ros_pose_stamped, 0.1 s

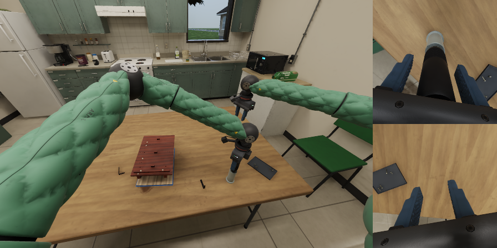R 761 -456 1040, 0 0 -100, 94 34 0, 40. L 523 -342 919, 0 0 -100, 65 -76 0, 64. Base. Camera 150 -23 1488, 79 -13 -60, -16 -99 0
right_pose: {position: {x: 0.7612, y: -0.4560, z: 1.0403}, orientation: {x: -0.573, y: -0.820, z: -0.002, w: 0.001}}
right_gripper: {position: 0.0397}
left_pose: {position: {x: 0.5233, y: -0.3423, z: 0.9188}, orientation: {x: -0.939, y: -0.344, z: 0.000, w: 0.001}}
left_gripper: {position: 0.0641}
base: {forward: 0.0000, left: 0.0000, turn_left: 0.000}

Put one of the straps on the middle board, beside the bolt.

right_pose: {position: {x: 0.7610, y: -0.4560, z: 1.0406}, orientation: {x: -0.573, y: -0.820, z: -0.002, w: 0.001}}
left_pose: {position: {x: 0.5237, y: -0.3422, z: 0.9372}, orientation: {x: -0.939, y: -0.344, z: 0.000, w: 0.001}}
